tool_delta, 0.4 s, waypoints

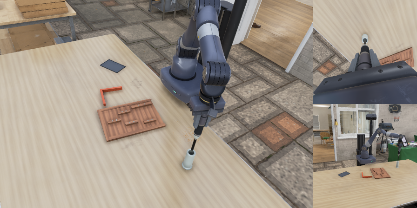R 213 596 552, 0 100 -1, -97 0 -22, 30. Base. Camera 1641, 6 68 73, 100 -8 0

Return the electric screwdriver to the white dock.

R499500559500500501471 B500500500
